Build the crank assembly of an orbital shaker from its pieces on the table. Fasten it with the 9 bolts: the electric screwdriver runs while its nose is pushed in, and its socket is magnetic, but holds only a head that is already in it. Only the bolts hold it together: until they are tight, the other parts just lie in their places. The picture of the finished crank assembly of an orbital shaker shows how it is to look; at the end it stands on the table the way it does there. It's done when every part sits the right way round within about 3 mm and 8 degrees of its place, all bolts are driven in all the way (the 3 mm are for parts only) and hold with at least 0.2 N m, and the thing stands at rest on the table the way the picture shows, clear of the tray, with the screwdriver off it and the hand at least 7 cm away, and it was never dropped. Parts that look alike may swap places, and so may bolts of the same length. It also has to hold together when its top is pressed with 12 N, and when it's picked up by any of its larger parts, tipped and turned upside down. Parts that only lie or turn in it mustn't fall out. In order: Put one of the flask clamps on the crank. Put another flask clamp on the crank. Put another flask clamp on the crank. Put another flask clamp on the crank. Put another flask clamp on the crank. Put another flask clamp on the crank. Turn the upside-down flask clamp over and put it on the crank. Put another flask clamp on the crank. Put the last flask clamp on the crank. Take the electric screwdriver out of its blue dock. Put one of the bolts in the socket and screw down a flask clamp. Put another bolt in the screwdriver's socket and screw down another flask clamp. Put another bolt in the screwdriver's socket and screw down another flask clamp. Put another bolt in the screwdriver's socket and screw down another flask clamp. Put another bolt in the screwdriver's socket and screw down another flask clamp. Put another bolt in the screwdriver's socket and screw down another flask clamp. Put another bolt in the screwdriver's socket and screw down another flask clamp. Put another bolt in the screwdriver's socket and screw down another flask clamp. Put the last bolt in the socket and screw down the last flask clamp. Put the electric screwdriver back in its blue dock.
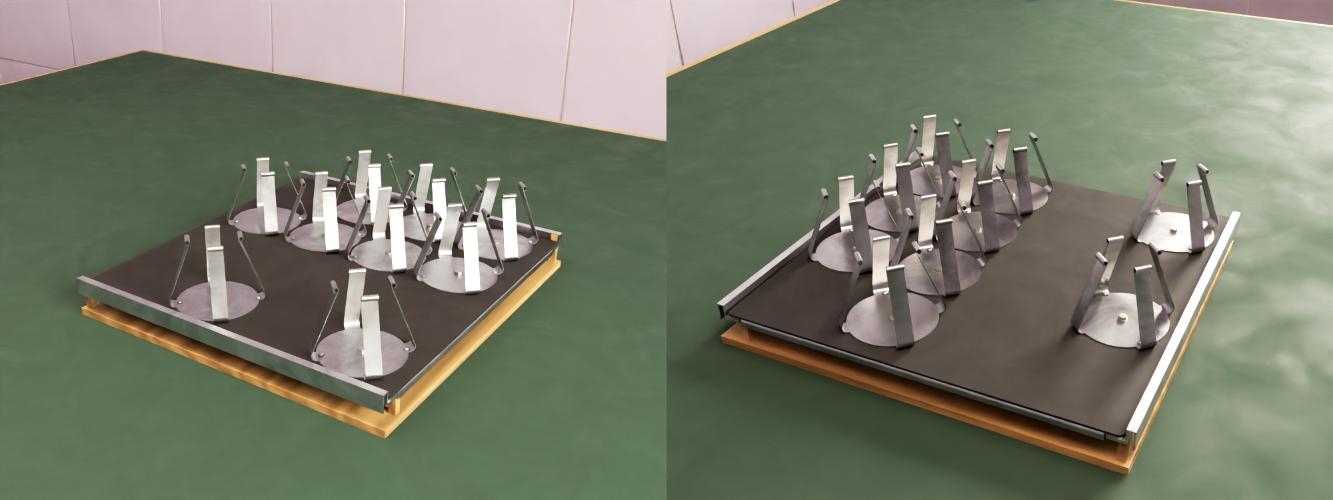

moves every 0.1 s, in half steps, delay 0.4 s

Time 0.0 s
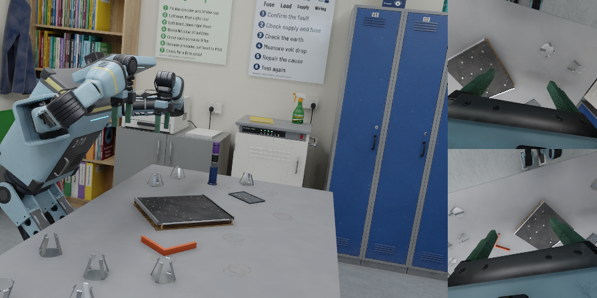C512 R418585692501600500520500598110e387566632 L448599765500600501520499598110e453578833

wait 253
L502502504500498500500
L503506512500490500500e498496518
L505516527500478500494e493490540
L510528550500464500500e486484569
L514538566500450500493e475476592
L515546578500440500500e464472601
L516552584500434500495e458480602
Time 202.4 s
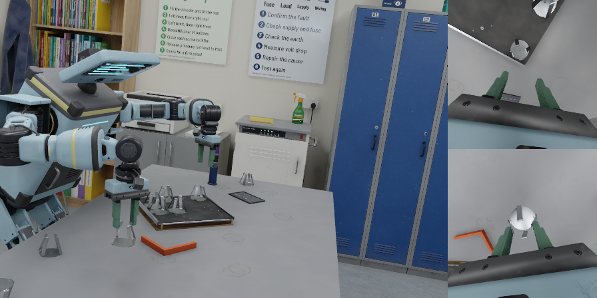C512 R451633567501600499430500429042e374585565 L498627749500600500432500573058e457581813

R531498598500448500500
R533500596500448500500
R531502596500450500500
R529504598500450500500
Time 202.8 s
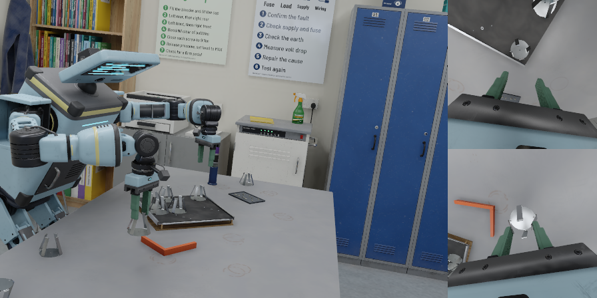C512 R458633589501600499463500407042e384585568 L498627749500600500432500573058e457581813

R527504598502448500500e556496541
R525500600502448500500
R527496598500450498500
R529494600500448498500
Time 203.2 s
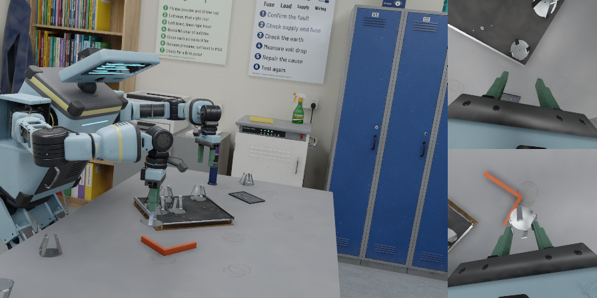C512 R465633610501600499501499400042e396585575 L498627749500600500432499573058e457581813

R527502598500448500500
R525504600500448500500
R525504598500450500500
R525502598500450500500
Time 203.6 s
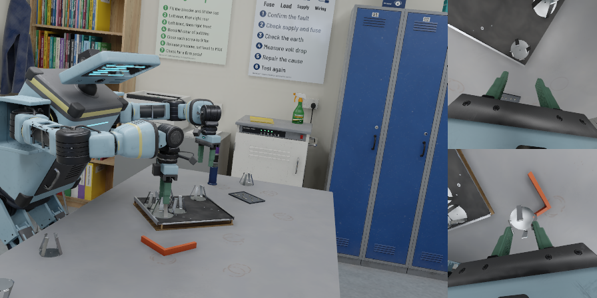C512 R470633629500600500534500406042e409584585 L498627749500600500432500573058e457582813

R527500600502448500500
R529500594502450498500
R527508582500458498500
R521520563500470498500
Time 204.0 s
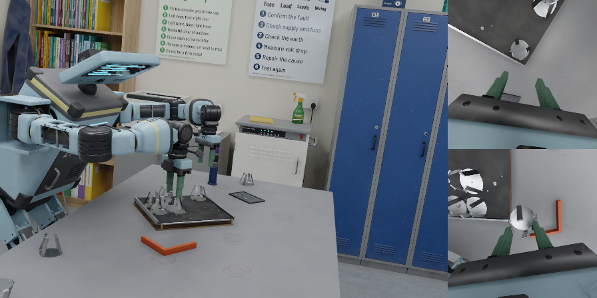C512 R476633653501600500571499430042e420584600 L498627749500600500432500573058e457582813

R512530540500482500500
R506534521500490500500
R501534508
R500528502
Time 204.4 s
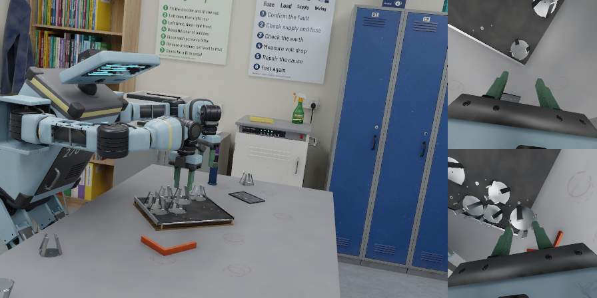C512 R482634673500600500591500459042e429585617 L498627749500600500432500573058e457582813

R500520498
R500512498
hold
hold
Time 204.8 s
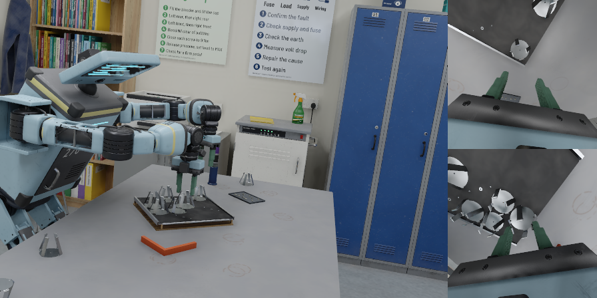C512 R484641679500600500595500468042e430588623 L498627749500600500432500573058e457582813

hold
hold
hold
hold
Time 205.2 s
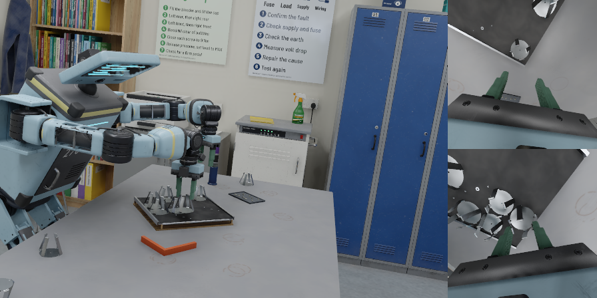C512 R484644678501600500595499468042e430590623 L498627749500600500432500573058e457582813

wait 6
R500502500
R500504500
R500510500
R498514500
R498516500
R500516498
R502514498
R502508500
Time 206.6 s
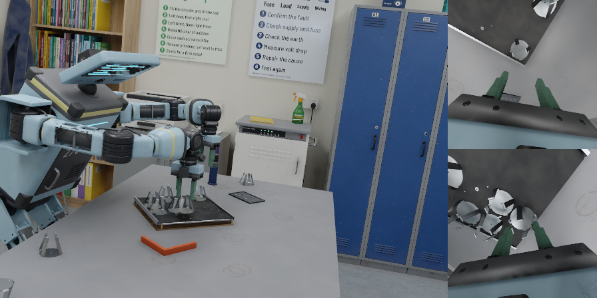C512 R484645678501600500595499468042e430590623 L498627749500600500432500573058e457582813

R500504502
hold
R500500500
hold
